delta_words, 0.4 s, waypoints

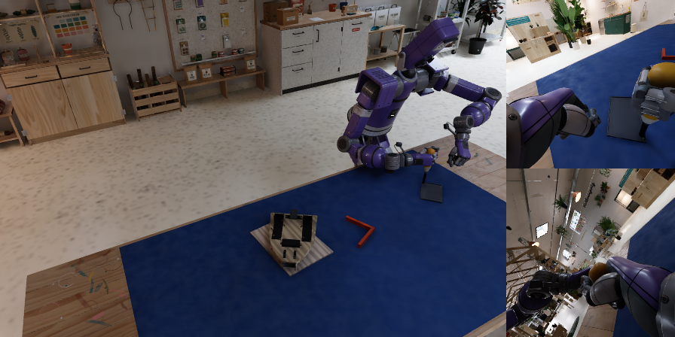R 849 931 1531, 79 -5 61, 61 -5 -79, 0, tips 36 63 103, 20 35 70, 5 34 69, -9 32 64. L 920 1001 1488, -33 95 1, -14 -5 99, 0, tips 35 -65 102, 21 -42 64, 5 -40 64, -10 -38 58. Base. Camera 1104, -3 54 84, 100 5 0

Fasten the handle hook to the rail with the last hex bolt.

R right 1 up 5 near 1 tipaway 1t498502499i501509487m500510492r499509490 L right 0t500499500i500500501m500500500r500500501
